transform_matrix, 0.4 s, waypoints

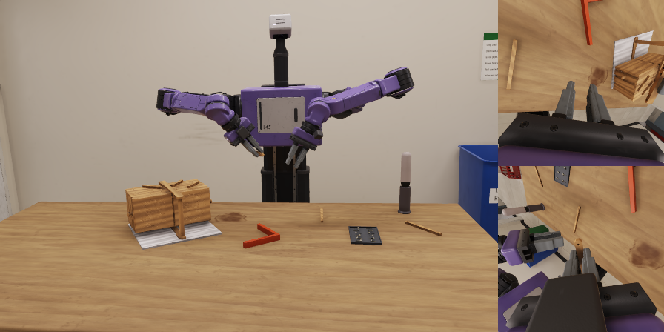R 480 -65 1031, -25 59 -77, 38 -67 -64, 11. L 419 55 976, 12 -46 -88, 16 -87 47, 24. Base. Camera 2032 111 1324, -97 -13 -21, -12 99 -4
right matrix: 0.891 0.377 -0.253 0.480 0.451 -0.673 0.586 -0.065 0.051 -0.637 -0.769 1.031; gripper: 0.011
left matrix: 0.979 0.164 0.122 0.419 0.202 -0.866 -0.457 0.055 0.030 0.471 -0.881 0.976; gripper: 0.024
base: 0.000 0.000 0.000

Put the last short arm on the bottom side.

right matrix: 0.675 0.701 -0.229 0.507 0.731 -0.595 0.334 -0.227 0.098 -0.393 -0.914 0.996; gripper: 0.000
left matrix: 1.000 -0.011 -0.002 0.409 -0.011 -0.999 -0.032 0.110 -0.002 0.032 -0.999 0.845
